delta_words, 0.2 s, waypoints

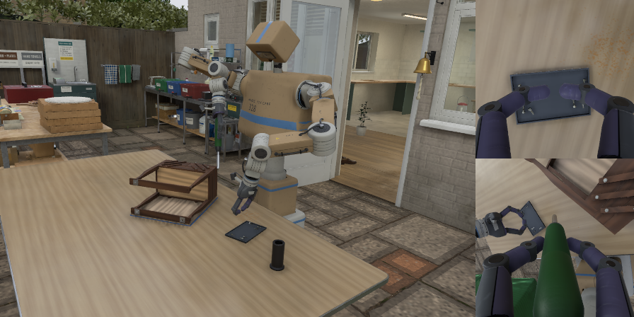R -71 343 1511, 3 89 -46, -25 45 86, 22, tips 0 -19 145, 0 20 146. L 31 578 1269, -20 94 29, 61 -11 79, 10, tips 0 13 130, 0 -13 130. Base. Camera 654, 1 28 96, 100 -4 0

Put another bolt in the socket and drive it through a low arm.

R left 19 up 18 away 8 tipaway 7 cw 6 tipright 1 close 15t500527486i500459476 L right 5 down 10 near 19 tipnear 3 ccw 7 tipright 5 close 1t500500500i500501500 B500500500
